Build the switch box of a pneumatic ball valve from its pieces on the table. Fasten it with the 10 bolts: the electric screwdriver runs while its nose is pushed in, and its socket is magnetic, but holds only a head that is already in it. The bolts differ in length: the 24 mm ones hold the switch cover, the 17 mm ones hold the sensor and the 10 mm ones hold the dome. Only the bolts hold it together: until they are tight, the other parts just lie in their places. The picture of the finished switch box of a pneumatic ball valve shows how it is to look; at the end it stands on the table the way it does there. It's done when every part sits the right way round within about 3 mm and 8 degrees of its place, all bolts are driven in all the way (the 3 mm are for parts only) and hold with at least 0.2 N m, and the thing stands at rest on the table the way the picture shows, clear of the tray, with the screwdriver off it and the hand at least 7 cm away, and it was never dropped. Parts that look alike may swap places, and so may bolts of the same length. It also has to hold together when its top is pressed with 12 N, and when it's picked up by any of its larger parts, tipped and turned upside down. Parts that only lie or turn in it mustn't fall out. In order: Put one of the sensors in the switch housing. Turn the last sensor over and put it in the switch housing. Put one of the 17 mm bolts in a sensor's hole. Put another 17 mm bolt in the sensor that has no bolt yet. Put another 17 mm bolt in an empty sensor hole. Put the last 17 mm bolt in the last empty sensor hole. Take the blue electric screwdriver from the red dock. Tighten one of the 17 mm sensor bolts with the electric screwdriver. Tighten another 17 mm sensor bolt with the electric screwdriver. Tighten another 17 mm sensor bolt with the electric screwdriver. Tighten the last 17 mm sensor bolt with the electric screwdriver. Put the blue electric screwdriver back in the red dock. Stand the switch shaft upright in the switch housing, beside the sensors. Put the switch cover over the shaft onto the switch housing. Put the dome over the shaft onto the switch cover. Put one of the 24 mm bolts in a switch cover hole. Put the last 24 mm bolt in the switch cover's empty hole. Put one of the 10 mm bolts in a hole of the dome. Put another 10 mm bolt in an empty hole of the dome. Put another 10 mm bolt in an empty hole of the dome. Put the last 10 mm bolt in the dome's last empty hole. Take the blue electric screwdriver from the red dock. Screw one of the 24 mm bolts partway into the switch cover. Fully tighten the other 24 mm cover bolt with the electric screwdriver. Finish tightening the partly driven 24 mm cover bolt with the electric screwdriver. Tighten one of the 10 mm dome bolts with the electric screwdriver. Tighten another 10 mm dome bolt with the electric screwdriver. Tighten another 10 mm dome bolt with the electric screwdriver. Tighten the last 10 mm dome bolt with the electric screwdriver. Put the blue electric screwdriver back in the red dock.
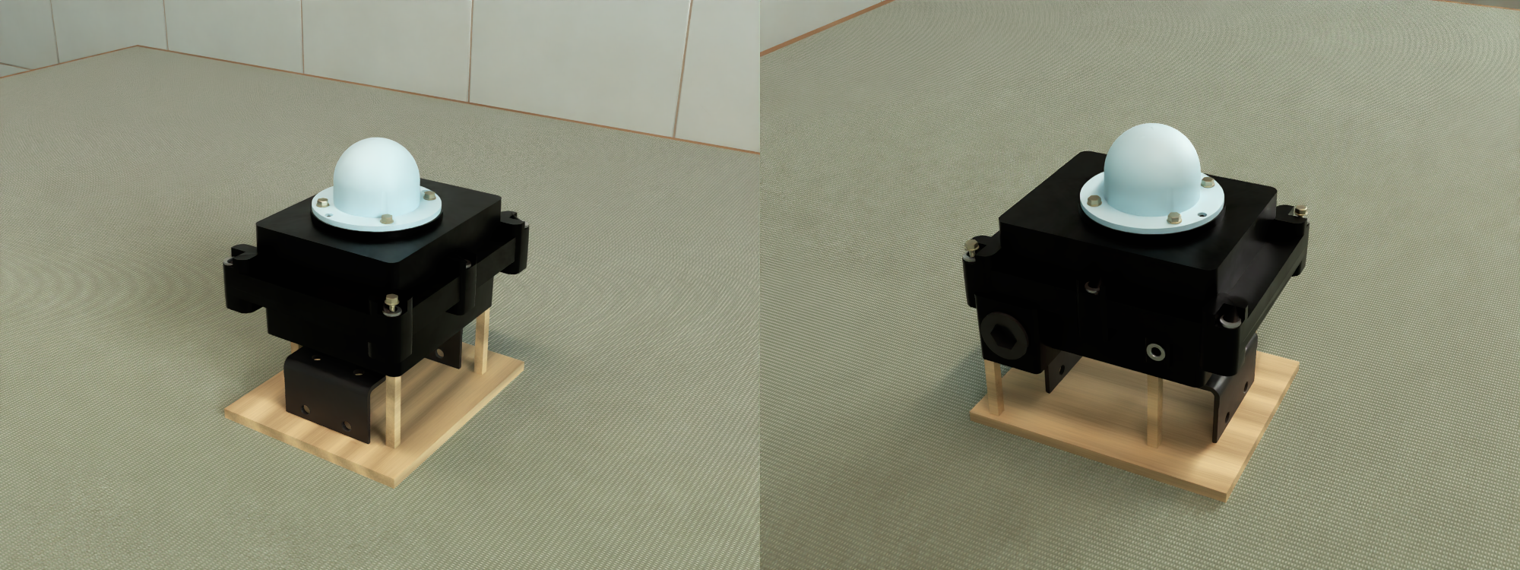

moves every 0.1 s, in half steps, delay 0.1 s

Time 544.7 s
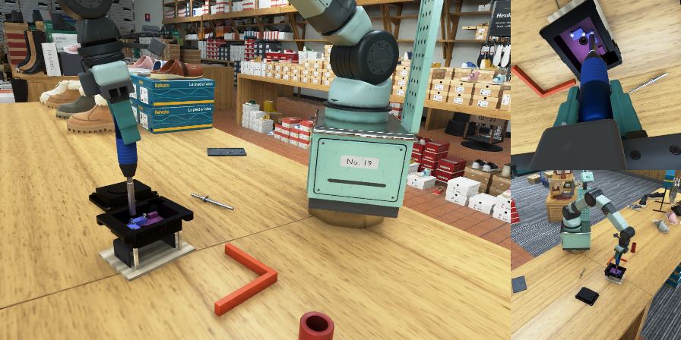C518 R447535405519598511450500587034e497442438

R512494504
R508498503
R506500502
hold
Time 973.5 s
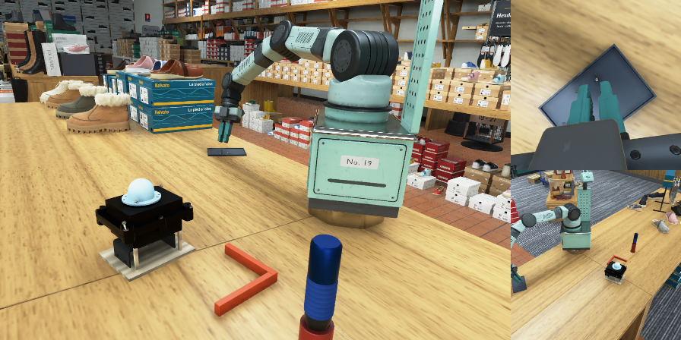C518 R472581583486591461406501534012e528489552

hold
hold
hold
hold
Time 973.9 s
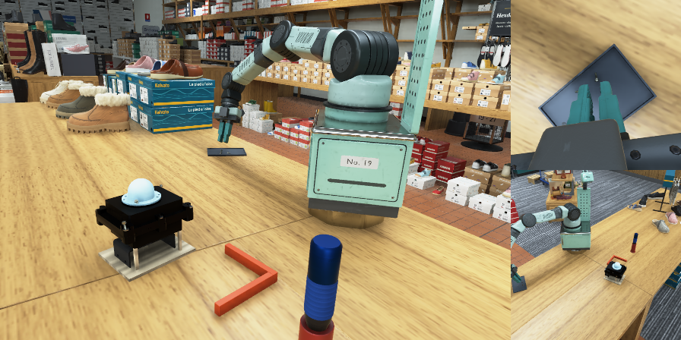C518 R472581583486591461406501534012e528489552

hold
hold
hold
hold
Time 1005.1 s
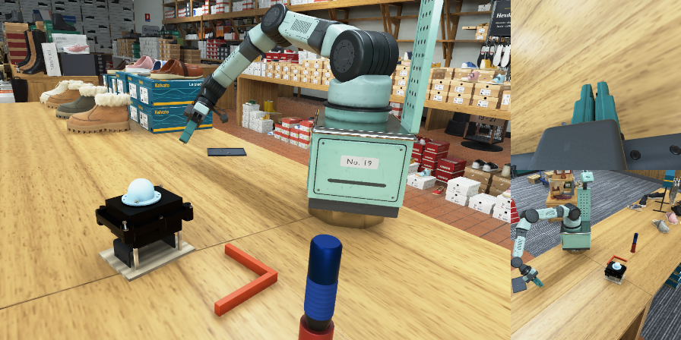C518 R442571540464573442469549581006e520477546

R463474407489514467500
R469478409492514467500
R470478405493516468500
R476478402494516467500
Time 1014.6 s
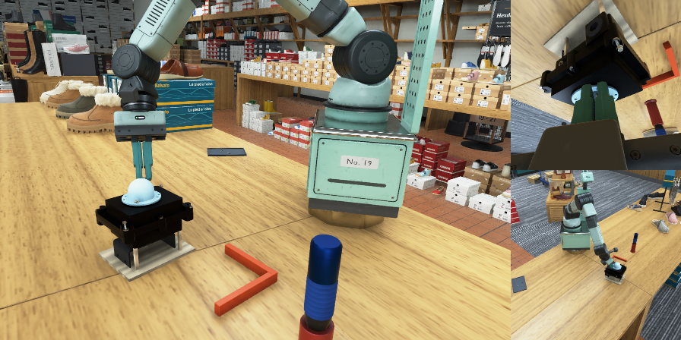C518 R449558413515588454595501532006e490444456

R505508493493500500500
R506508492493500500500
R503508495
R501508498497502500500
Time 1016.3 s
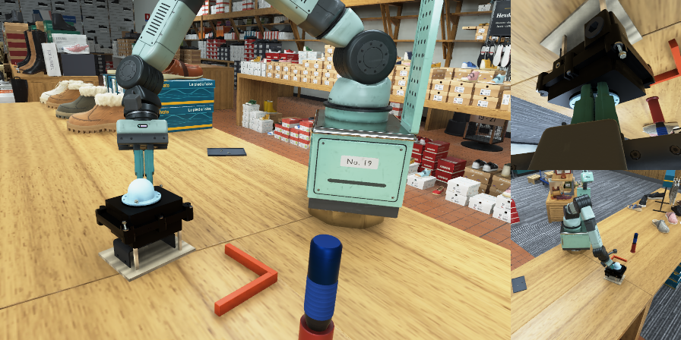C518 R450562411514585449595503531006e488447460

hold
hold
hold
hold
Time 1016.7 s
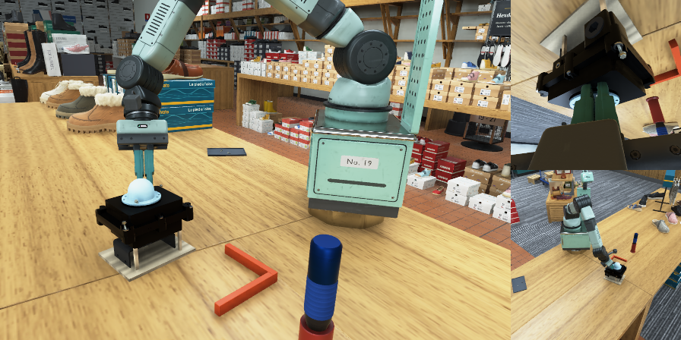C518 R450562411514585449595503531006e488447460

hold
hold
hold
hold
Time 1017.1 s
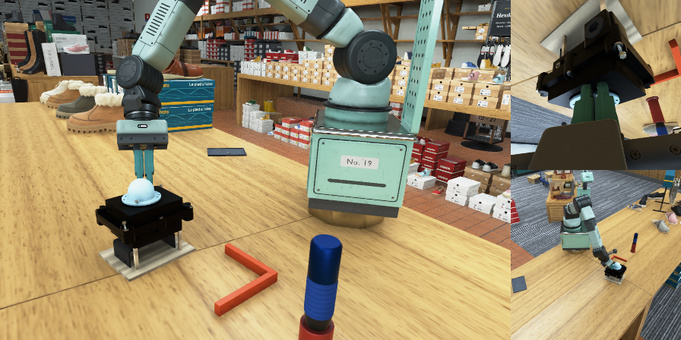C518 R450562411514585449595502531006e488447460

hold
hold
hold
hold
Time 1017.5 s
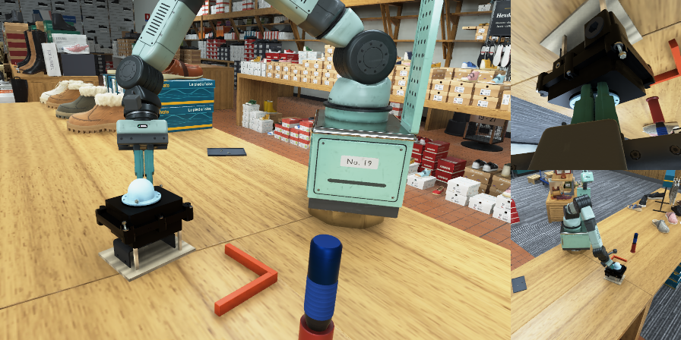C518 R450562411514585449595502531006e488447460

hold
hold
hold
hold
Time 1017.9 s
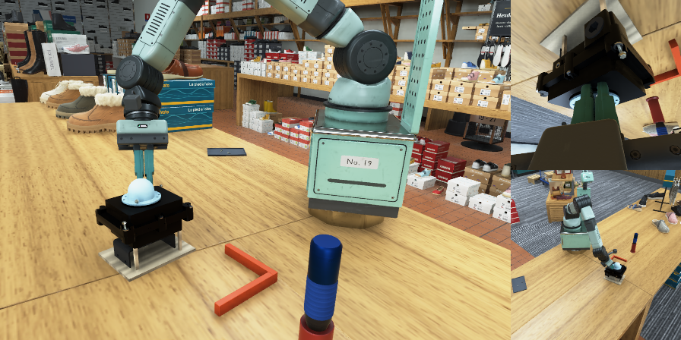C518 R450562411514585449595503531006e488447460

hold
hold
hold
hold
hold
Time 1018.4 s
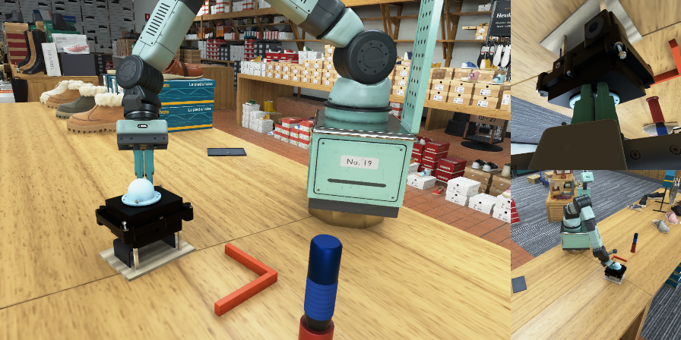C518 R450562411514585449595503531006e488447460

hold
hold
hold
hold
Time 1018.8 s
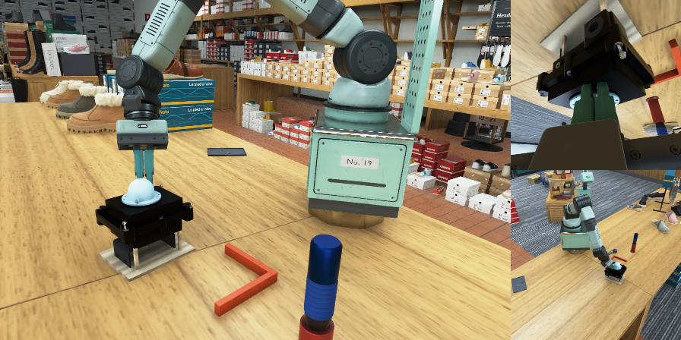C518 R450562411514585449595503531006e488447460

hold
hold
hold
hold
hold
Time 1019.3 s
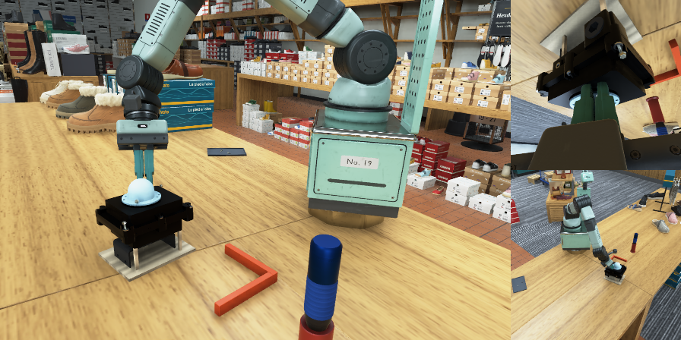C518 R450562411514585449595503531006e488447460

hold
hold
hold
hold
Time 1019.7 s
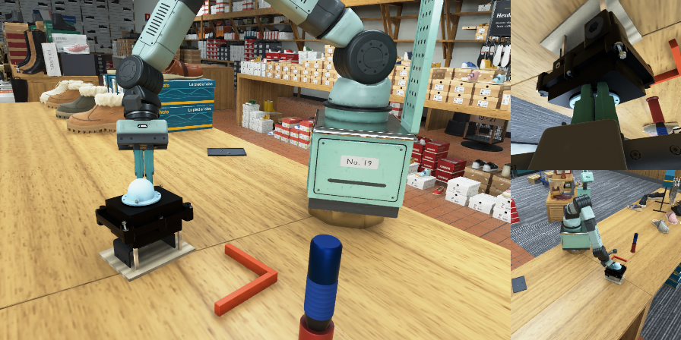C518 R450562411514585449595503531006e488447460

hold
hold
hold
hold
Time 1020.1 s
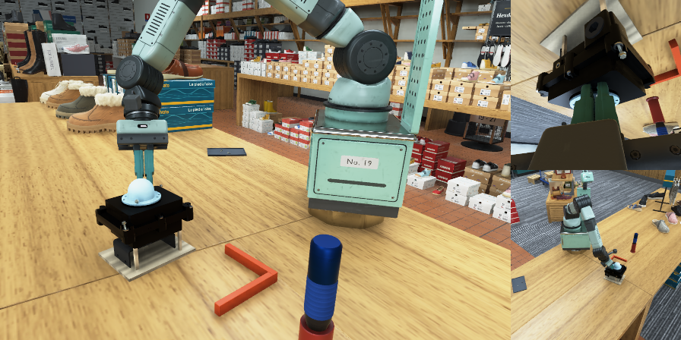C518 R450562411514585449595503531006e488447460

hold
hold
hold
hold
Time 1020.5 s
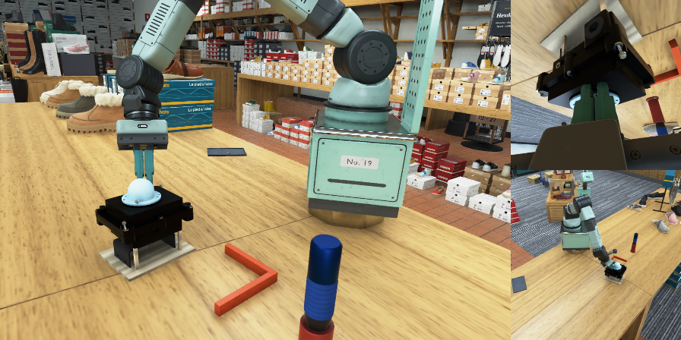C518 R450562411514585449595503531006e488447460

hold
hold
hold
hold
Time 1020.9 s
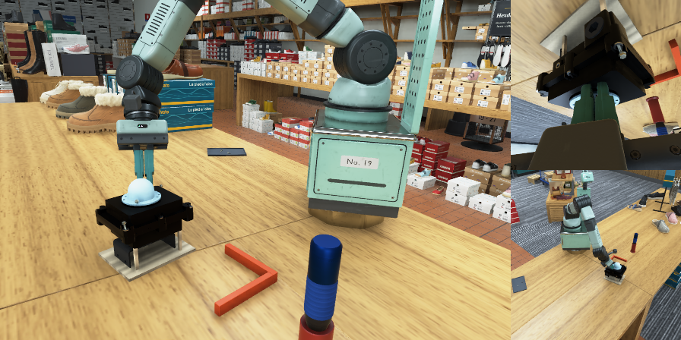C518 R450562411514585449595503531006e488447460

hold
hold
hold
hold
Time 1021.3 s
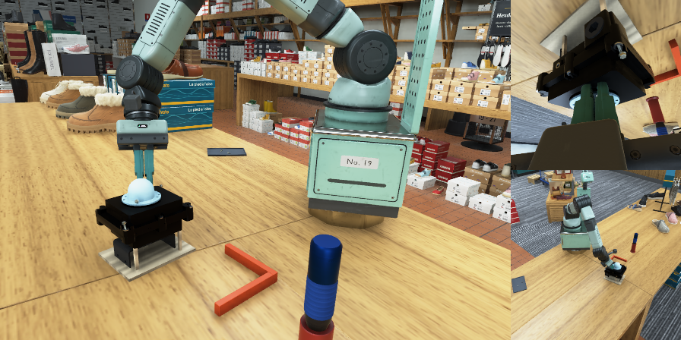C518 R450562411514585449595503531006e488447460

hold
hold
hold
hold
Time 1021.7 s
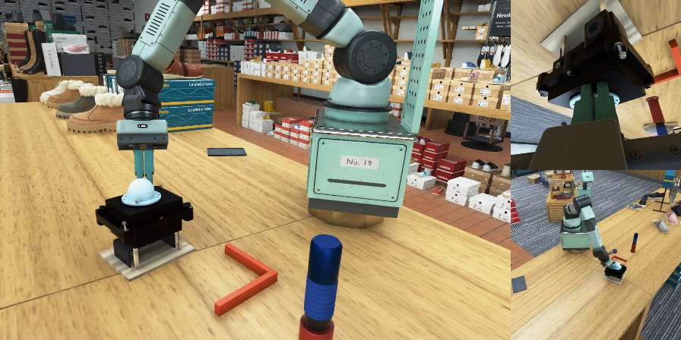C518 R450562411514585449595503531006e488447460

hold
hold
hold
hold
hold
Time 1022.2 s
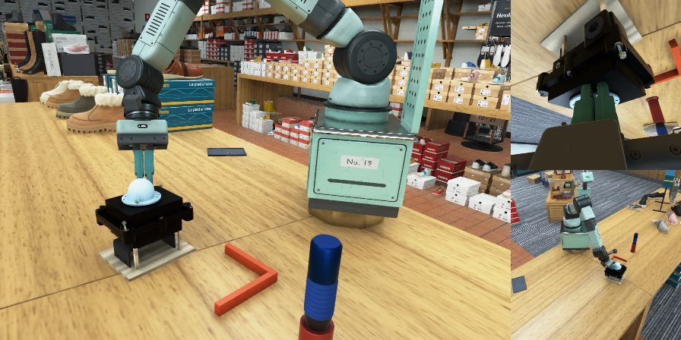C518 R450562411514585449595503531006e488447460

hold
hold
hold
hold
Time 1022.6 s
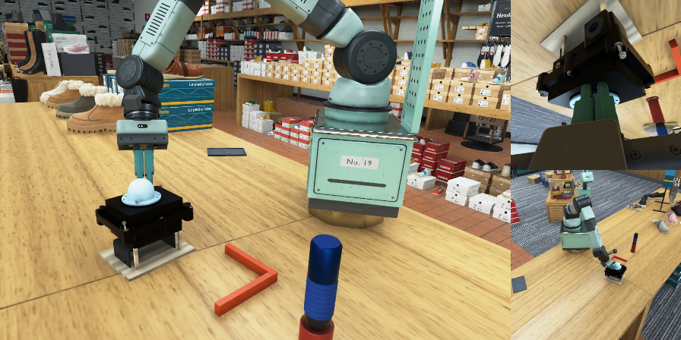C518 R450562411514585449595503531006e488447460

hold
hold
hold
hold
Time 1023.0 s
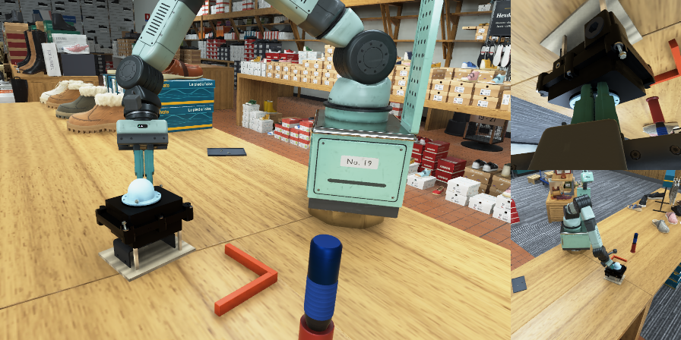C518 R450562411514585449595503531006e488447460

hold
hold
hold
hold
hold
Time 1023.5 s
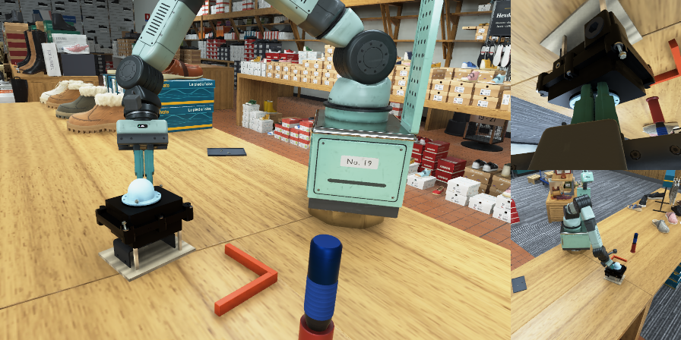C518 R450562411514585449595502531006e488447460

hold
hold
hold
hold
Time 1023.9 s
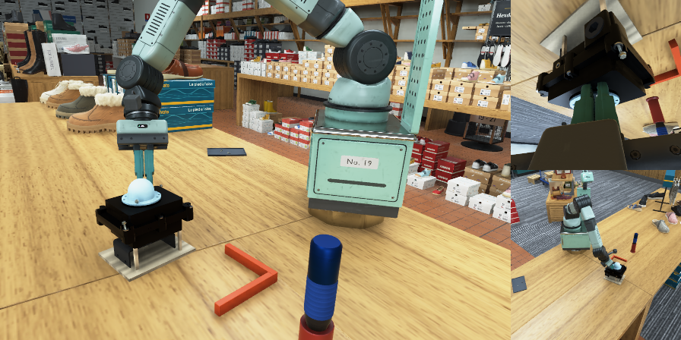C518 R450562411514585449595502531006e488447460

hold
hold
hold
hold
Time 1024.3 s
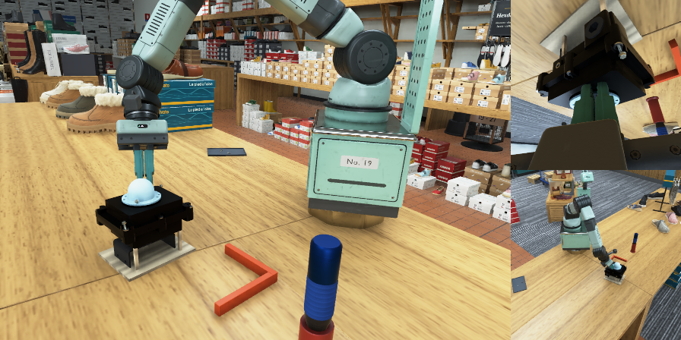C518 R450562411514585449595503531006e488447460

hold
hold
hold
hold
hold
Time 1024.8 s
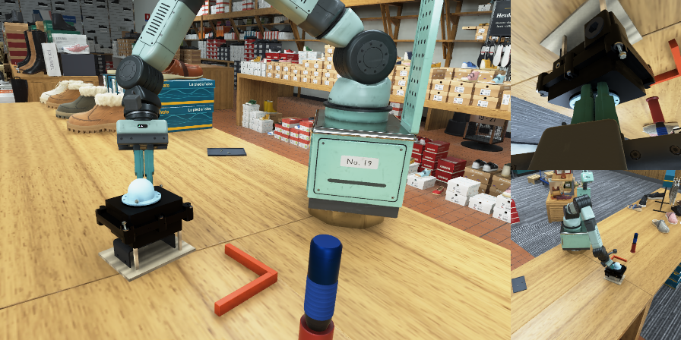C518 R450562411514585449595503531006e488447460

hold
hold
hold
hold
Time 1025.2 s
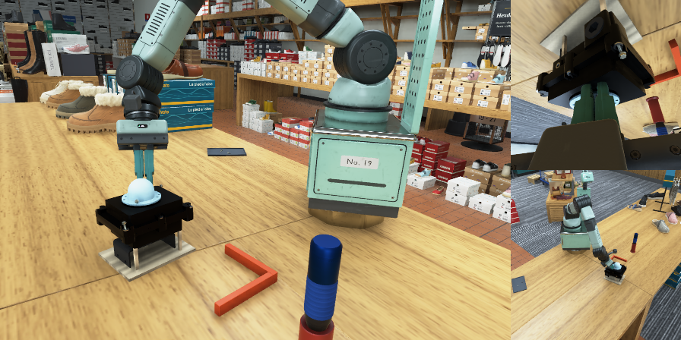C518 R450562411514585449595502531006e488447460

hold
hold
hold
hold
hold
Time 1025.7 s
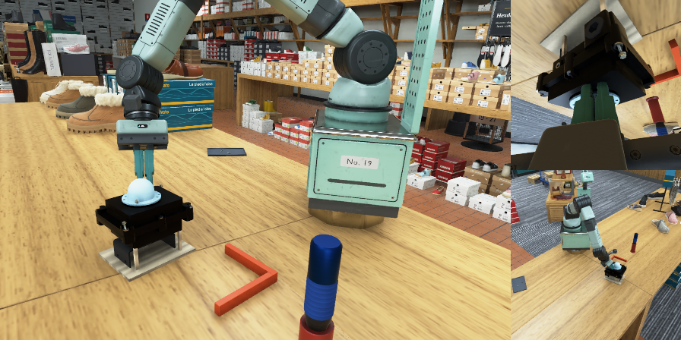C518 R450562411514585449595502531006e488447460

hold
hold
hold
hold
hold
